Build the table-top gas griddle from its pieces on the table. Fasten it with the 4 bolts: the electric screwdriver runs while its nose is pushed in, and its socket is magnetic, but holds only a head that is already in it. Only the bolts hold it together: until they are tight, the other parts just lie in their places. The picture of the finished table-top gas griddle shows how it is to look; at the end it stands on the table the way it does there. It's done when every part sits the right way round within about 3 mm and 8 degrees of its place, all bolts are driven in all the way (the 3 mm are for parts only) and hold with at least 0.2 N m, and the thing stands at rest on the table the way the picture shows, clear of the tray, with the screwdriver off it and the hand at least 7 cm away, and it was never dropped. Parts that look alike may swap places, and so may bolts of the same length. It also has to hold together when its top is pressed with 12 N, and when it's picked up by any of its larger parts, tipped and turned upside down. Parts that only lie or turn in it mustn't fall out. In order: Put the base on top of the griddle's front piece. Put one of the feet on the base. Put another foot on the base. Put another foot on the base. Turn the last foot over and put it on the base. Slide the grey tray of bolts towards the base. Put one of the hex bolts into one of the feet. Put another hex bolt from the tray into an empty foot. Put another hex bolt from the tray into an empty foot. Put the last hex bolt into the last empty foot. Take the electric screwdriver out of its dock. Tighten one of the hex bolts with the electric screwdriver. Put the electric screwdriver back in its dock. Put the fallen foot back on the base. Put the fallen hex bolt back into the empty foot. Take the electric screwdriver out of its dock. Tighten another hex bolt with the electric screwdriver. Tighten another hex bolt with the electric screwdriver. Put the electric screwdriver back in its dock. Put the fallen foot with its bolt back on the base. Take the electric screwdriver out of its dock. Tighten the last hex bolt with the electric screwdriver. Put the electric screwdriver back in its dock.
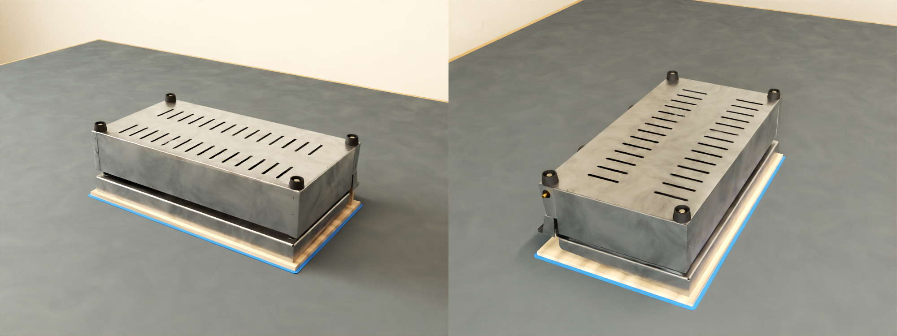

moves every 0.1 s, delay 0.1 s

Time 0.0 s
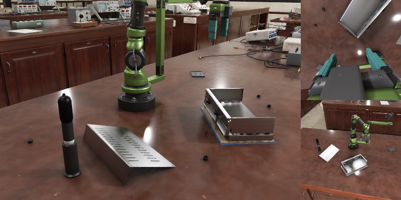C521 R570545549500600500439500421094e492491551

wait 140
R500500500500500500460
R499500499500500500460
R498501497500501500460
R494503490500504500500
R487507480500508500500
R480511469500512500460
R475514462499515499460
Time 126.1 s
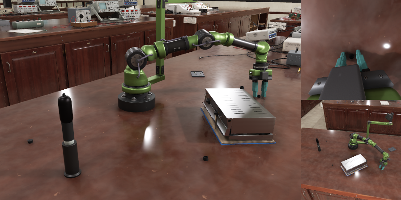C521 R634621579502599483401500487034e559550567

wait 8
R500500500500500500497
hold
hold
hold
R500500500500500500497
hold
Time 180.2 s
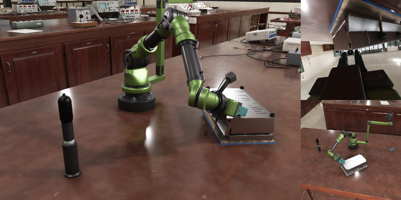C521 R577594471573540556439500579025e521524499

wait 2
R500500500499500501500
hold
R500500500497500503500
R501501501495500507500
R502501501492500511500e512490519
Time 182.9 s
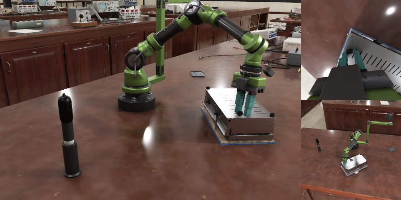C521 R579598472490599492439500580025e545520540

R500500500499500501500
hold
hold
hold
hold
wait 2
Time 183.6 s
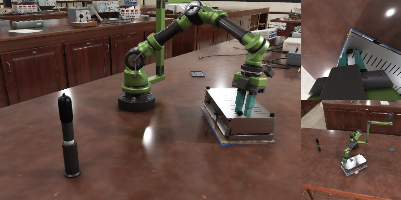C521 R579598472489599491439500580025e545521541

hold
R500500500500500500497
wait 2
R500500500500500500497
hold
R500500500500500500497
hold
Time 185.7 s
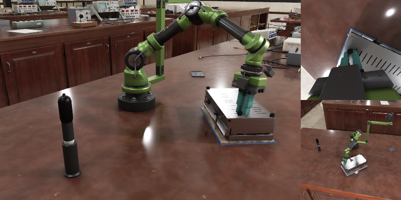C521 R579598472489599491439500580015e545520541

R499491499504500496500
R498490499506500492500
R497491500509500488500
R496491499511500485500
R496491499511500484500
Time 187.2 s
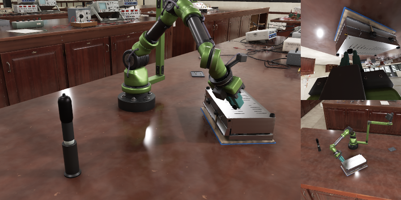C521 R573588470557570543439500580015e524513513

R495499498511500485500
R495499498511500484500
R494501498512500484500
R494501497512500485500
R494501497512500485500
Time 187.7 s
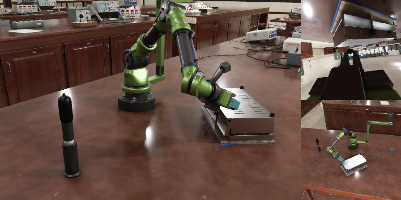C521 R570588469573541555440500580015e518520500

R494502498512500485500
R495503498511500486500
R495504498509500487500
R496505498506500491500
R498505499504500495500
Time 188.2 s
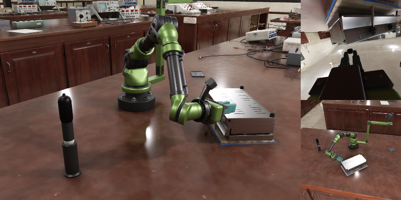C521 R567590467579512560440500580015e511530489

hold
hold
hold
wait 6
R500501500
R500503500
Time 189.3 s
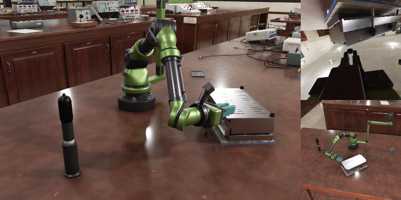C521 R567591468579510560440500580015e511531488

R500506499
R500507499
R499505500
R500503500
hold
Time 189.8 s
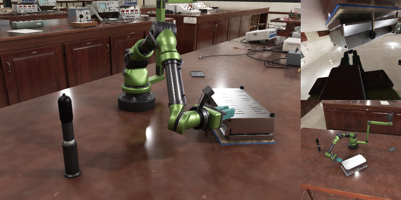C521 R567594467579510560440500580015e511533487

R500501500
hold
R500500500500500500511
R500500500
hold
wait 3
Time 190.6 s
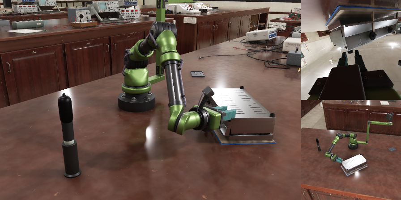C521 R567594467579510560440500580026e511533487

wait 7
R500499500
R498496499500500500508
R494491496
R490488493
R487487489
R487489489
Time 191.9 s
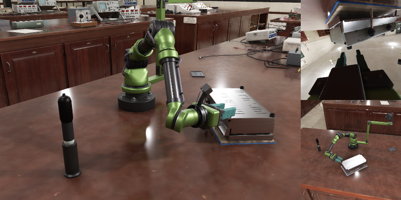C521 R564590465579511560440500580034e508531487

R491493493
R496497497
hold
hold
hold
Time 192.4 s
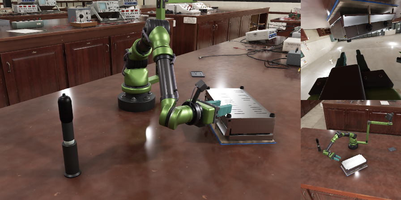C521 R561587462579510560440500580034e506531487

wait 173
R500500500500500500476
hold
R502500502499499500500
R509499507498496502500
R518498514497492504500
R526498522495489505500
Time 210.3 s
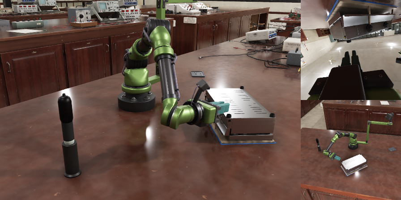C521 R563587465577513563436500577010e509530488

R532497527493486506500e528494516
R534497531492485507500
R535497532492484507500
R533497533492484506500
R532498535491484506500
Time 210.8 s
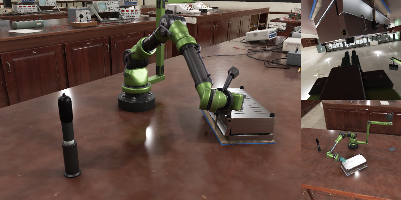C521 R580586480555530578418501557010e523528497

R530498536491485505500
R529498537491485504500
R527499539491485504500
R526500541490484504500
R524500542490484503500
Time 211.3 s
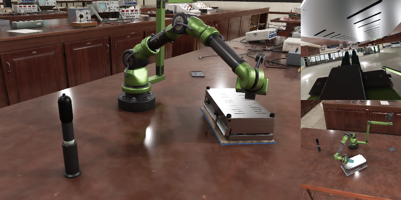C521 R596585500528548583405501532010e535527508

R523501543490485502500
R521502543490485501500
R519502544490485501500
R516503545489485501500
R515502546489484500500
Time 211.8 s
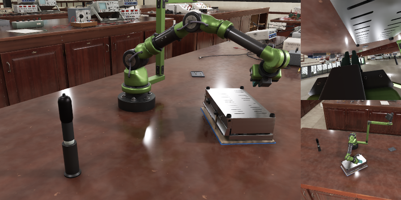C521 R607586524503564577400501503010e544527522

R514502547490484499500
R513504547490485499500
R510504548490485498500e512502534
R508504549490484497500
R506504549490484497500
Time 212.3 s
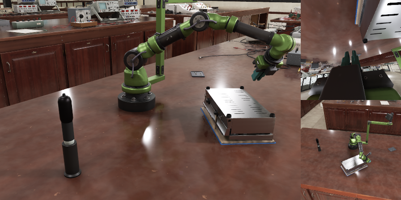C521 R613588549484577561403500474010e550528539

R505504549491485496500
R503505549491485495500
R501506549491485495500
R499505549491485495500
R497505549492485495500
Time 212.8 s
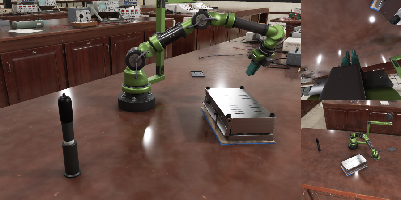C521 R614590575476588541415501447010e552529557

R495506549492485494500
R493507549492485493500
R491507548493485493500
R489507546494486493500e492497521
R487508546494486493500e493496515
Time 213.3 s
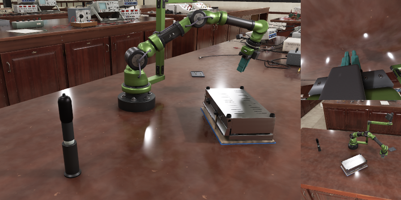C521 R611594601478595521433500426010e548528572

R486508547494485492500e494498514
R484508547495485492500e494499515
R482508547495486492500e494500515
R480509546496486491500e494500514
R478509545496486491500e494501513
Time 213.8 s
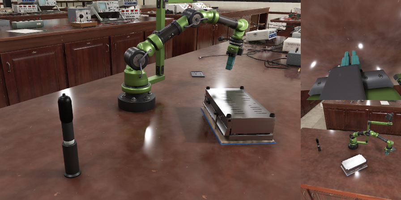C521 R602598626489599506455500411010e545528580

R476509544497486491500e495502513
R475510543497486491500e498506512
R473511542498486491500e501509509
R472511540498486491500e504512508
R472510538499486491500e506518508
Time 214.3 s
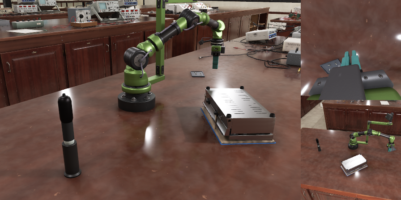C521 R588604649505600500480501402010e544532586

R472511537499487492500e509526509
R478512530499490493500e510529508
R486513520500493495500e508527506
R493510511500496497500e506519503
R498505504
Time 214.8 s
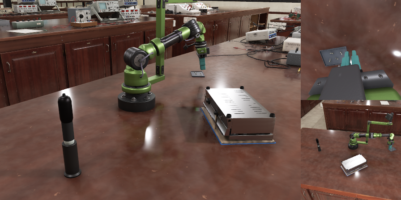C521 R577610664517599500499500400010e548545590

R500502501
hold
hold
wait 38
R500501500
R498506503500501500500e503511501
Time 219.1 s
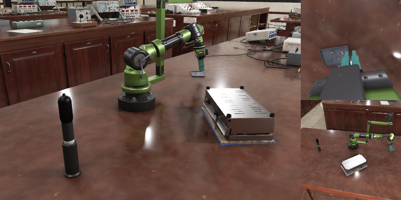C521 R577611665517598500499500400010e548545590

R496513506500502500500e506525503
R497517507500502500500e507535504
R497517507e506545504
R498515504500501500500e504541502
R500512501
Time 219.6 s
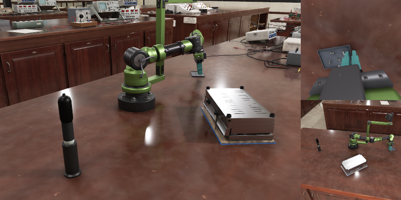C521 R575619668517599499497500400010e551563592

R501507500500501499500
hold
R500501500
R500501500500500500490
hold
